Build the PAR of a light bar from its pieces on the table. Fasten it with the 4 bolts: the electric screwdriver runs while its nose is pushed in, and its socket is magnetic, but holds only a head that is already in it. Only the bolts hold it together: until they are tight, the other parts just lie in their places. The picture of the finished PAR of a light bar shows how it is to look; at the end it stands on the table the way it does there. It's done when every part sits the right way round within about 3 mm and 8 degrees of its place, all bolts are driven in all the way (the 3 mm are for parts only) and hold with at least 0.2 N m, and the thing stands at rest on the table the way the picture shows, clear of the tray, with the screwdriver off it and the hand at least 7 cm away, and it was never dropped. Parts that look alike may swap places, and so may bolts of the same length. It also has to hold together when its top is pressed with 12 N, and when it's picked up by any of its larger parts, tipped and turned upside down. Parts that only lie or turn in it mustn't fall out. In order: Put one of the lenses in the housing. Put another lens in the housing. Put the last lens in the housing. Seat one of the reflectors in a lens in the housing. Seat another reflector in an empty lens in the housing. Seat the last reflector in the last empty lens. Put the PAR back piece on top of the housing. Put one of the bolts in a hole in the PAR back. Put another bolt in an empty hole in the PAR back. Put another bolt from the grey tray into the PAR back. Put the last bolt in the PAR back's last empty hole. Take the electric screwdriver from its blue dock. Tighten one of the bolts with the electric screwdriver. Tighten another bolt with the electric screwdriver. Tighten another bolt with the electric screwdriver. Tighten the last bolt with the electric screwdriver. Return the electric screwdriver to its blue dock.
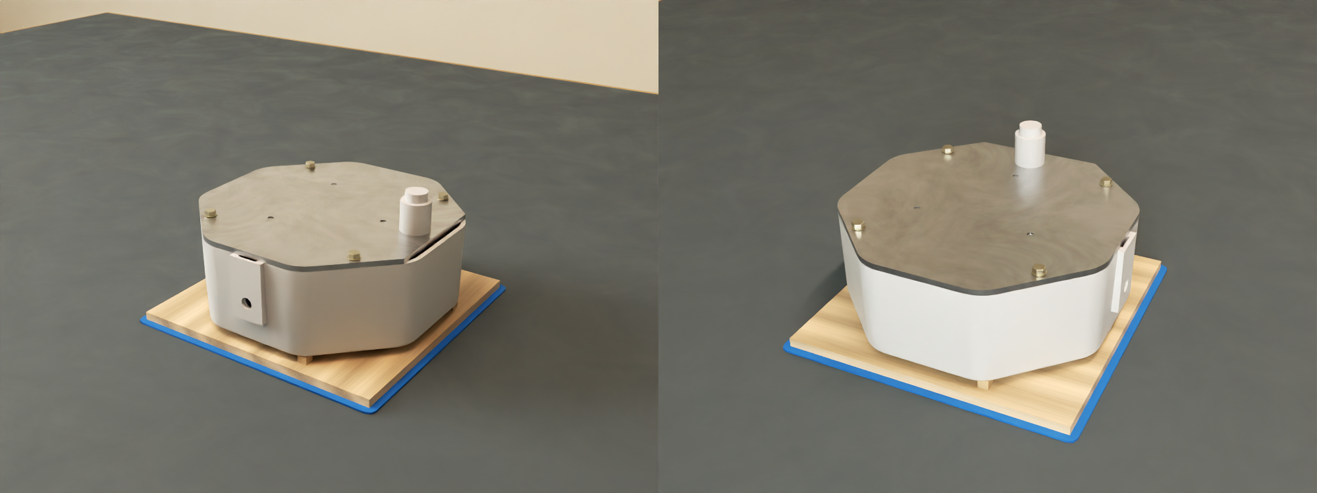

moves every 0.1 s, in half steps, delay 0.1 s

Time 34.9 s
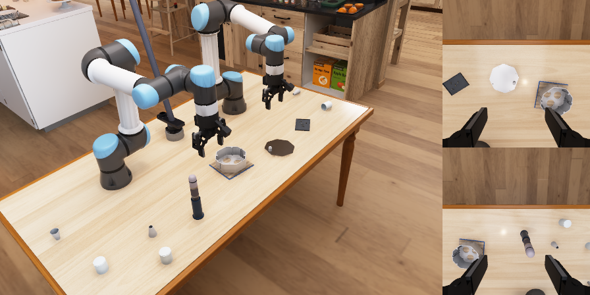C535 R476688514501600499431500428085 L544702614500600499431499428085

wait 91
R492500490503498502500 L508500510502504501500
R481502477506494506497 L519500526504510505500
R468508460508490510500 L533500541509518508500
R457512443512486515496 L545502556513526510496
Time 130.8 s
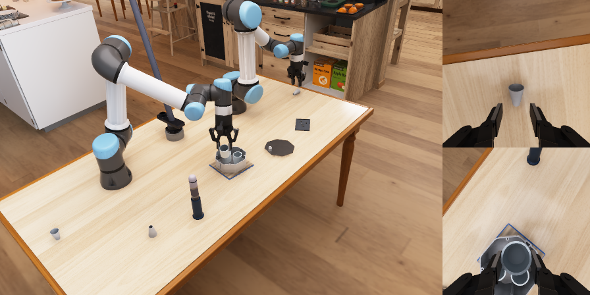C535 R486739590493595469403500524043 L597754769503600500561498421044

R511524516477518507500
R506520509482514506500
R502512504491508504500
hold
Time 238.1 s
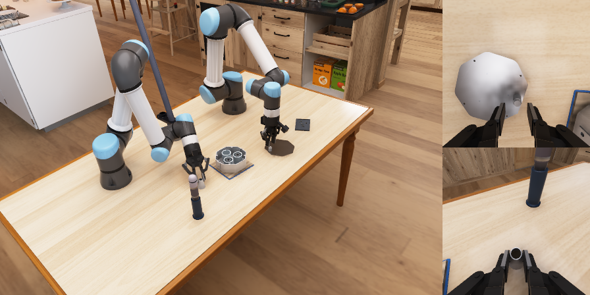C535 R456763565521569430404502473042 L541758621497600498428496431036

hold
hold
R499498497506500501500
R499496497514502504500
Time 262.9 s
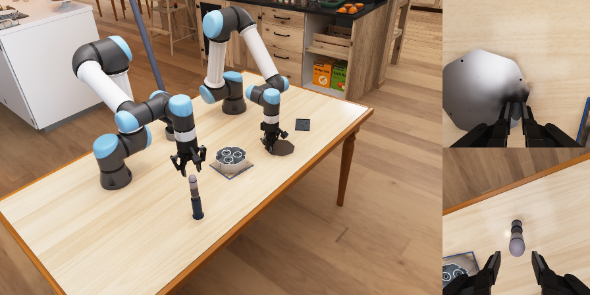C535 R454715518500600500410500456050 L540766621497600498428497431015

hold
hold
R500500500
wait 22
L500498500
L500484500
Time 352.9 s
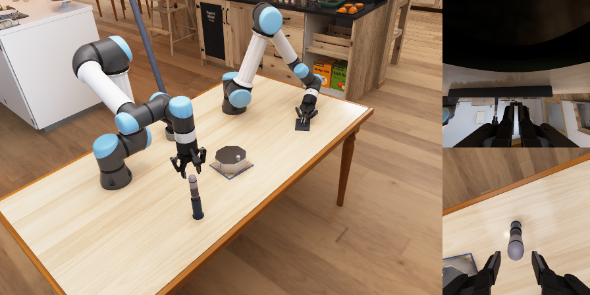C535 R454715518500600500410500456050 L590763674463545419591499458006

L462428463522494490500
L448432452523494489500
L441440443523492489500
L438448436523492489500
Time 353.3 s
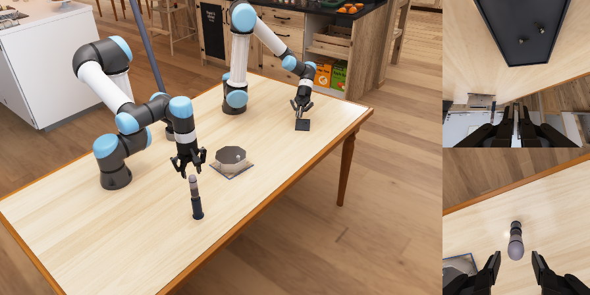C535 R454715518500600500410500456050 L579746663472562427593499463006

L434458436524494491500
L429462436524492491500
L428468437522492490500
L424472432522492490500
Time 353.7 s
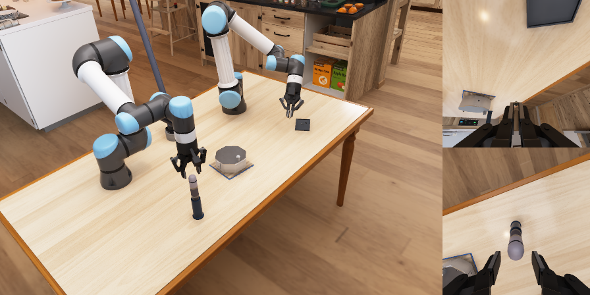C535 R454715518500600500410500456050 L564737648480577439595499468006

L425480431524492491500
L428484430526492492500
L428486430525492494500
L424486428523492493500
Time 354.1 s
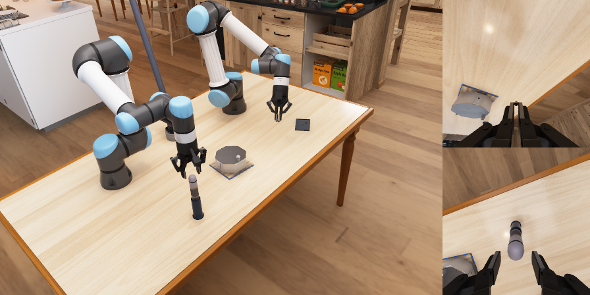C535 R454715518500600500410500456050 L547733632488588454596499473006

L423490430523494493500
L422494431525494494500
L423500430525492494500
L425502431525492494500
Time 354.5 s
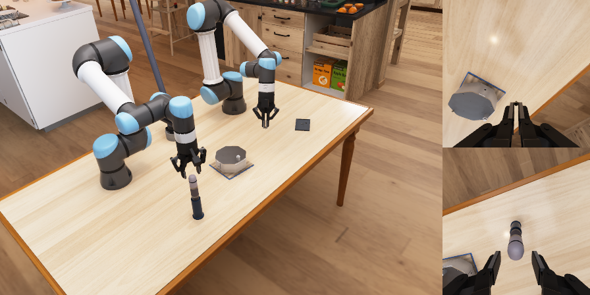C535 R454715518500600500410500456050 L530732616495596471598499479006

L423506430526492495500
L423508430525494497500
L424512432524494496500
L425516435524492496500
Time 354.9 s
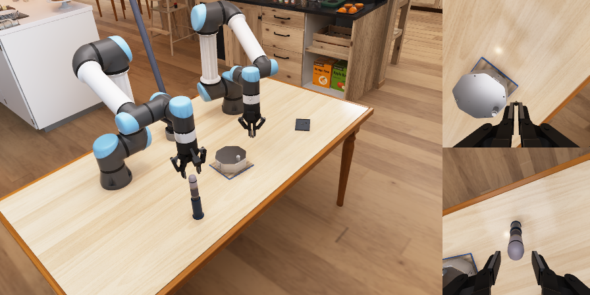C535 R454715518500600500410500456050 L515734603499599489599499483006

L426524434525492497500
L429530433525494497500
L433540440524494498500
L441548447524492498500
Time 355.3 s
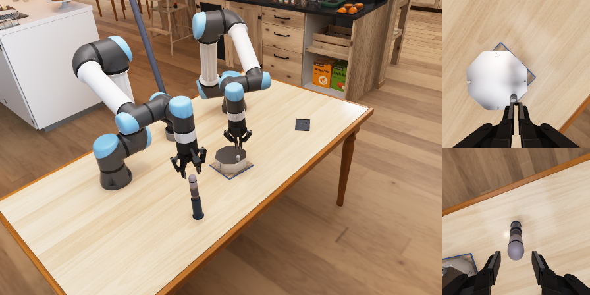C535 R454715518500600500410500456050 L497741586502599511599499490006

L452548459519494500500
L467538470513496501500
L483520482506498501500
L494508494
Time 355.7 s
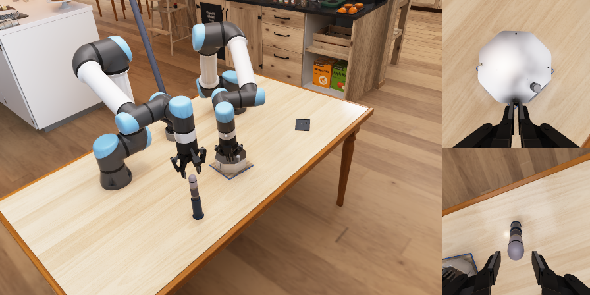C535 R454715518500600500410500456050 L489749580502597523600500493006

hold
L502500501500500500500
hold
hold
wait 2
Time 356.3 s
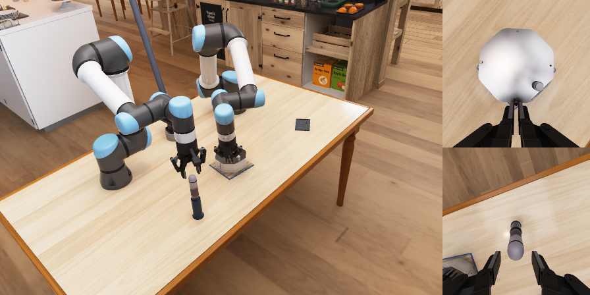C535 R454715518500600500410500456050 L489749579502597522600500493006

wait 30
L497504501502500501500
L496508502504500505500
L497510501504500505500
L500508500
hold
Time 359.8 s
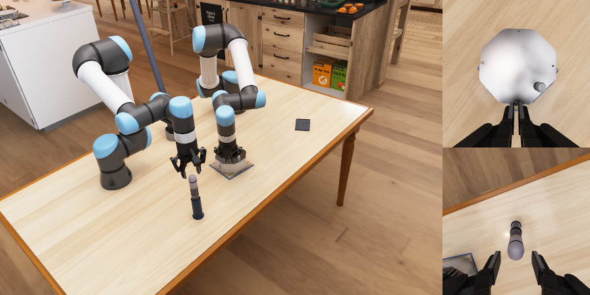C535 R454715518500600500410500456050 L489751580499597524600502493006

L500502500
hold
L500500500
hold
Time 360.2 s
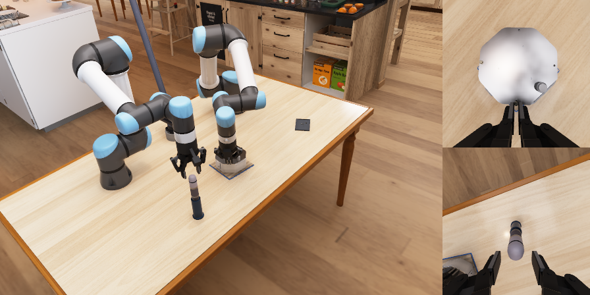C535 R454715518500600500410500456050 L489751580499597524600502493006

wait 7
L500504500
L500506500
L500506500
L500506500
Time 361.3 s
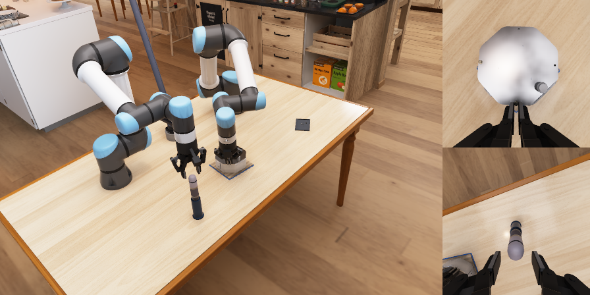C535 R454715518500600500410500456050 L489752580499597524600502493006

L500506500
L500504500
L500502500
hold
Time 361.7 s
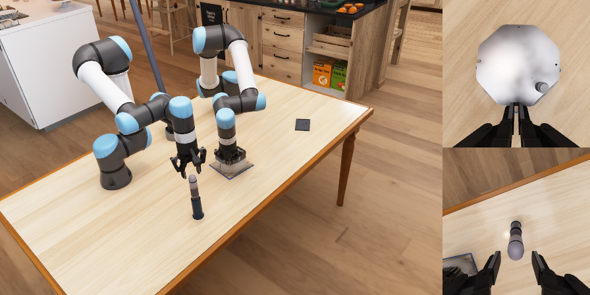C535 R454715518500600500410500456050 L489753580499597524600502493006

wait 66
L500500500500500500514
L500500500500500500507
hold
hold
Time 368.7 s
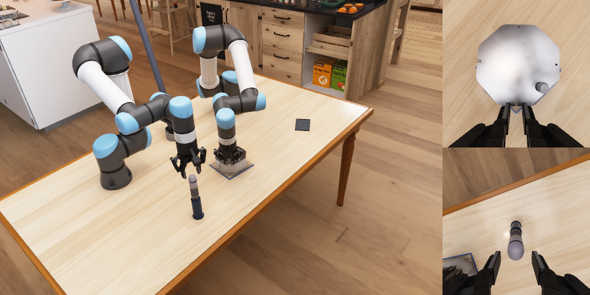C535 R454715518500600500410500456050 L489753580499597524600502493016

hold
L502486501
L505468503500502500500
L522452518498512499500
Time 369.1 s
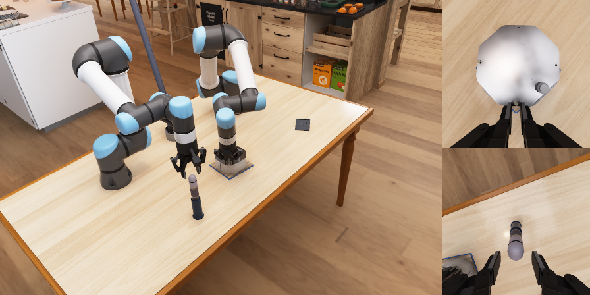C535 R454715518500600500410500456050 L489751580499597524600502493013

L541446537497526501500
L555448552496532502500
L565458563495534501500
L572466570495536501500
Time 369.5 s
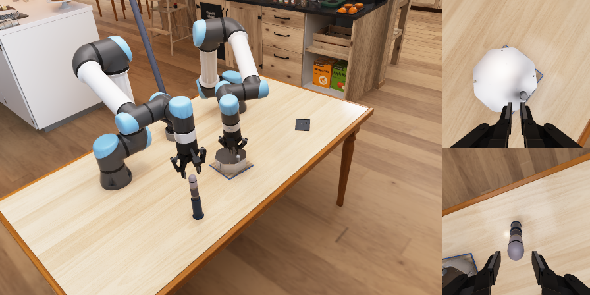C535 R454715518500600500410500456050 L499740589503598521596502474013

L576474572496536500500
L574480574496536500500
L573486575497536501500
L573490575497536501500
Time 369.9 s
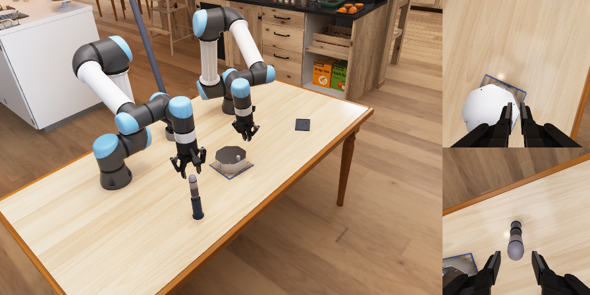C535 R454715518500600500410500456050 L515734605508599515585501448013

L574492574496536502500
L574494571496536502500
L574498571496536502500
L574500571497536501500
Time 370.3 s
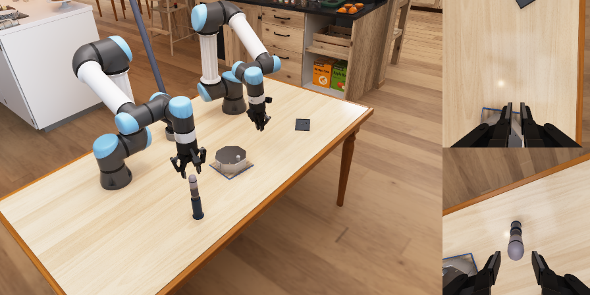C535 R454715518500600500410500456050 L532733622509599509567500426013

L571502572499534502500
L573508573498534503500
L576512572498536503504
L576514572499536502500
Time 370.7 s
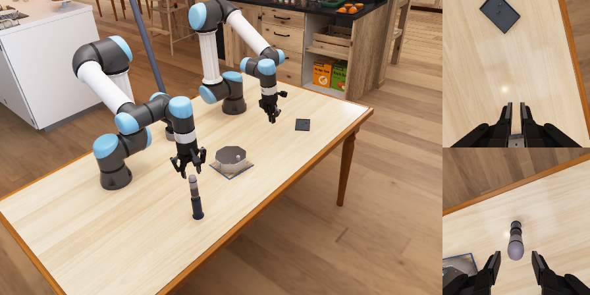C535 R454715518500600500410500456050 L546734636509600504548500412013

L571516572499536502496
L570522569501536503500
L573526568501536503500
L571534567500534504500
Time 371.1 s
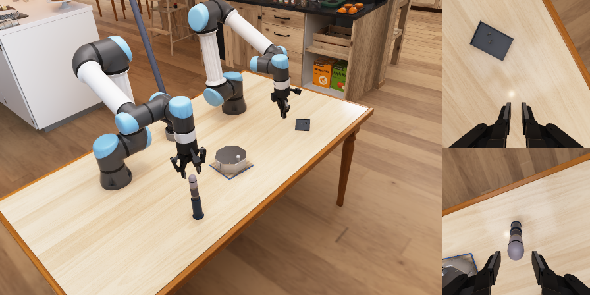C535 R454715518500600500410500456050 L564738654507600500518499402017

L570540566501534503500
L568548565501536503500
L567554560501536503500
L559564553502536504500
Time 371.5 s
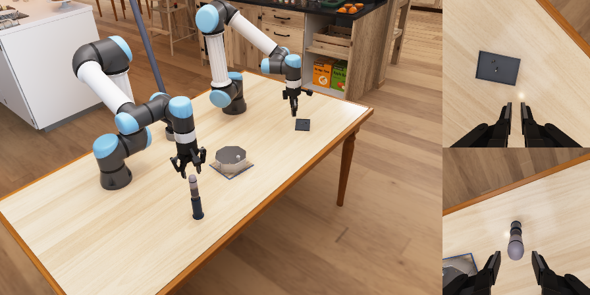C535 R454715518500600500410500456050 L577746667504600498495499400014

L548566544503532502500
L532560531502526501500
L520546521502518501500
L512528512502510501500
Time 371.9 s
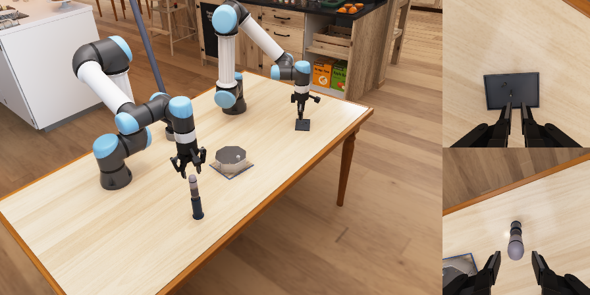C535 R454715518500600500410500456050 L588761677501600499469499405014

L505510503501504498500
hold
hold
hold
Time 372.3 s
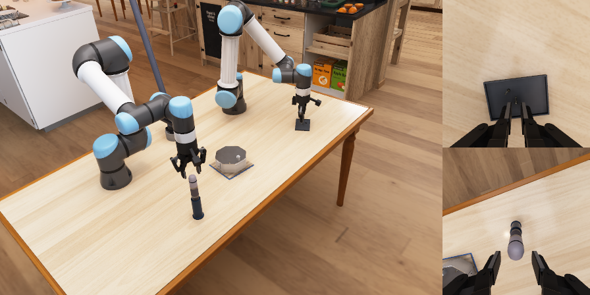C535 R454715518500600500410500456050 L589763678501600499466500406014

hold
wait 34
L500508500499502502500
L502516501499504502500
L502518501499504502500
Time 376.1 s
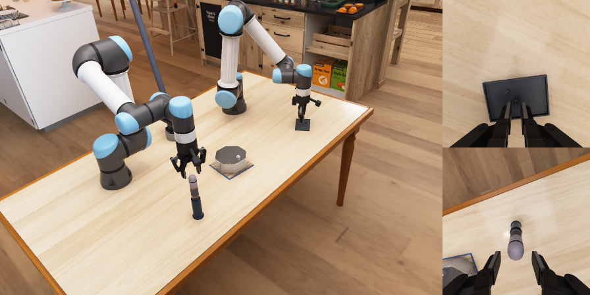C535 R454715518500600500410500456050 L590765678500600499465499406014

L501516498500502500500
L503514499
L503510499
L503504499
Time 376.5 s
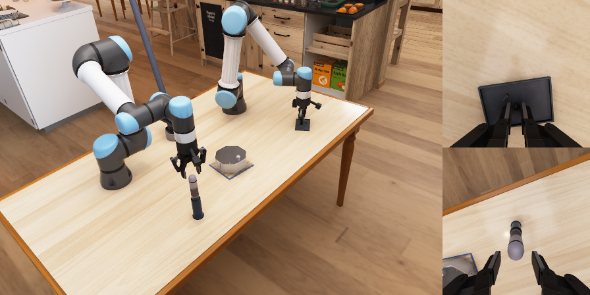C535 R454715518500600500410500456050 L590768678500600499464499407014

hold
hold
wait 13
L497500501
hold
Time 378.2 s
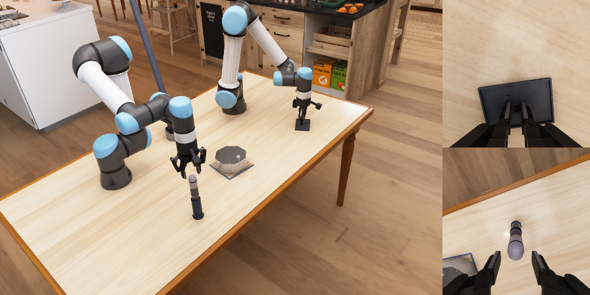C535 R454715518500600500410500456050 L590768678500600499464499407014

L497502501500500500486
L500502500
hold
hold
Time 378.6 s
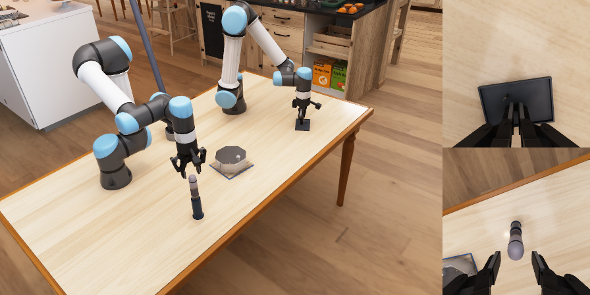C535 R454715518500600500410500456050 L590768678500600499464500407006

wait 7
L500496500
L498492499500494500500
L498494499500466500500
L500498500500436500500
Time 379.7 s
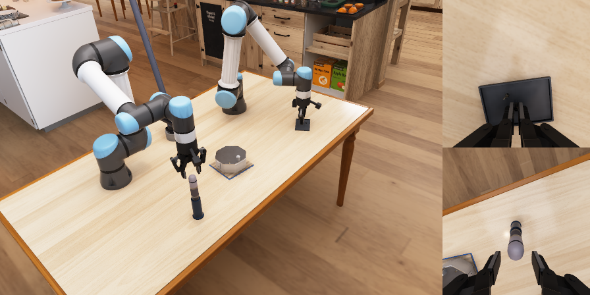C535 R454715518500600500410500456050 L590767678500600499466499406006

L500500500500424500500
L500498500500420500500
L500498500500420500500
L500500500500420500500
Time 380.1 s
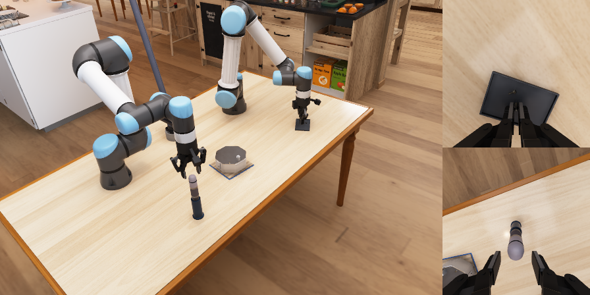C535 R454715518500600500410500456050 L590767678500600499520499402006

L500502500500420500500
L500500500500426500500
L500502500500454500500
L500506500
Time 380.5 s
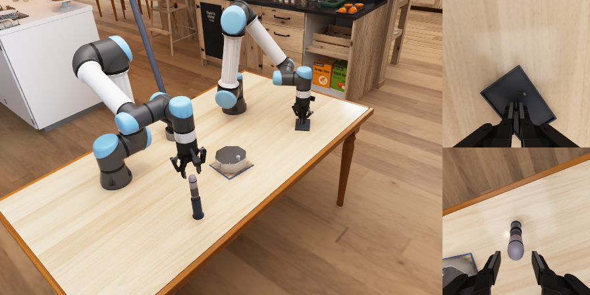C535 R454715518500600500410500456050 L590767678500600499575499433006

L500506500
L500504500500500500514
L500502500500500500508
hold
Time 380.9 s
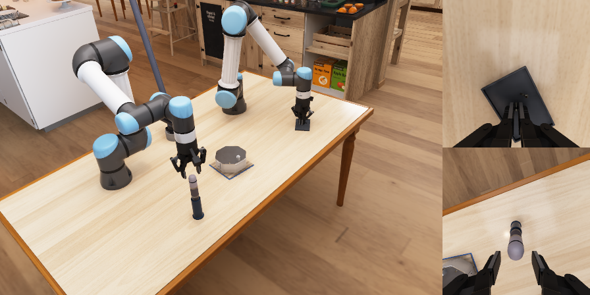C535 R454715518500600500410500456050 L590768678500600499576499436019

hold
hold
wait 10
L499492502500504500500
L499480502499508502500
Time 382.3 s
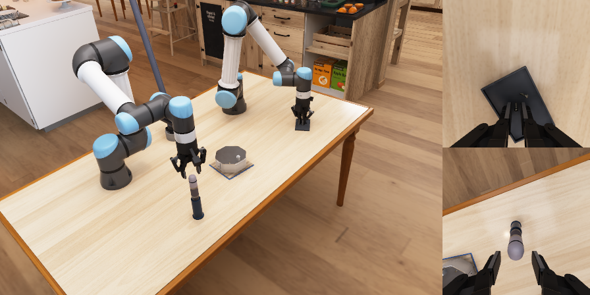C535 R454715518500600500410500456050 L590768678500600499576499435014

L500480500495518504500
L498490499493528507500
L498494499492532509500
L501494498494534510500
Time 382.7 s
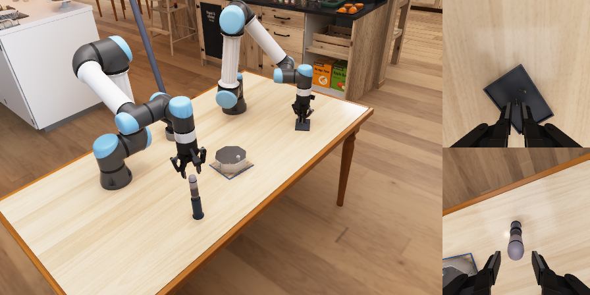C535 R454715518500600500410500456050 L589765678497600496567499426014

L499496497493534512500
L498496499493534512500
L497494501494534510500
L497494501495534511500
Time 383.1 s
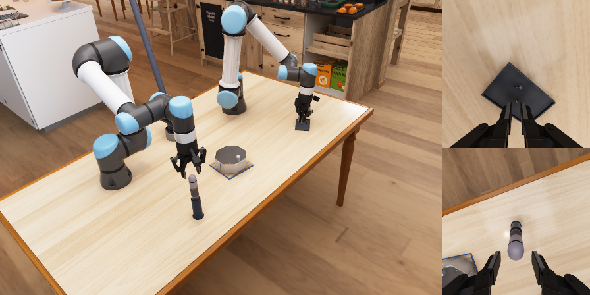C535 R454715518500600500410500456050 L589763678487599493542499409014

L498496499497534512500
L500496500497534512500
L500496500497534512500
L498496499499534513500
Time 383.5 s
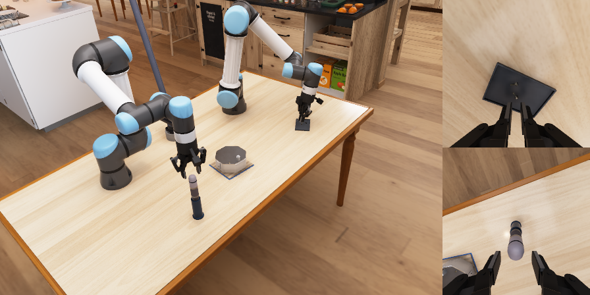C535 R454715518500600500410500456050 L589762678477597495517499401014

L498496499502534513500
L499496502500532512500
L499496502502532513500
L498496499502534513500
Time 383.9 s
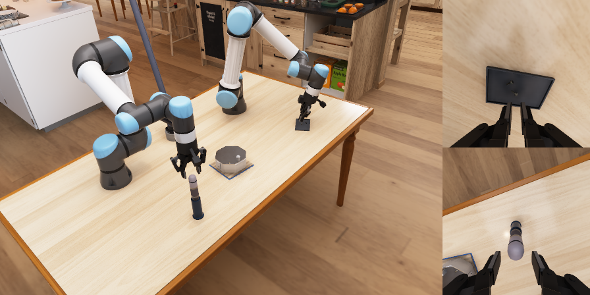C535 R454715518500600500410500456050 L588762678467595502492499400014

L498496499502534513500
L499496502504534512500
L500496500504534512500
L498498499504534512500
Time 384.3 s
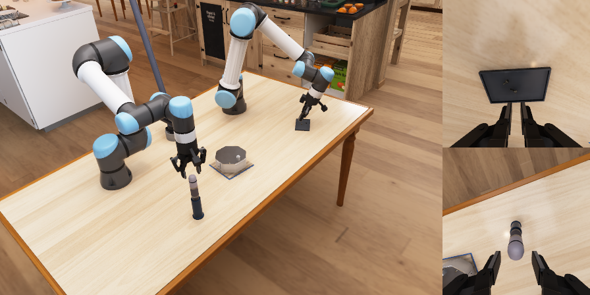C535 R454715518500600500410500456050 L588761678462592512469500405014

L498498499507534511500
L498498499507534511500
L498498499507534511500
L498498499508534510500
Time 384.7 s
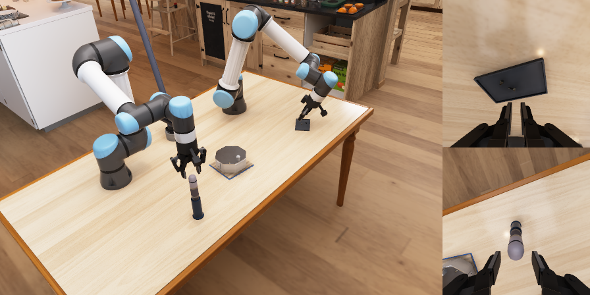C535 R454715518500600500410500456050 L588760678459587528442499418014

L498498499509534508500
L498500499509534508500
L498502499509534508500
L500502500510534506500
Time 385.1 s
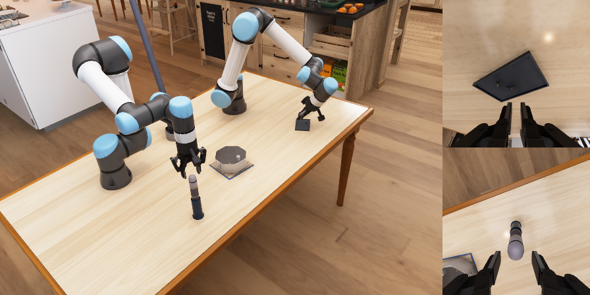C535 R454715518500600500410500456050 L587760678463582544423500436014

L500502500510534506500
L498504499510534506500
L500502500511534505500
L500502500512534503500
